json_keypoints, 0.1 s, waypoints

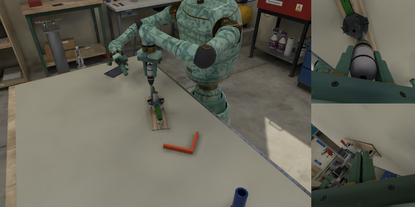R 524 -145 98, 4 85 -53, -53 -43 -73, 2. L 484 147 217, 1 0 -100, 61 -79 1, 36. Base. Camera 908 1126 779, -34 -75 -57, -90 44 -5
{"right": {"points": [519.2, -247.2, 161.4, 529.5, -140.7, 106.1, 518.1, -150.0, 90.2]}, "left": {"points": [483.2, 147.1, 336.6, 501.2, 124.4, 216.8, 466.8, 168.8, 216.4]}, "base": [0.0, 0.0, 0.000]}

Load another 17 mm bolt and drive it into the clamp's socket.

{"right": {"points": [522.5, -221.4, 163.1, 532.6, -113.0, 111.6, 517.8, -119.1, 99.7]}, "left": {"points": [483.8, 146.5, 333.7, 490.5, 138.3, 213.7, 477.7, 154.7, 213.7]}, "base": [0.0, -0.6, 0.000]}
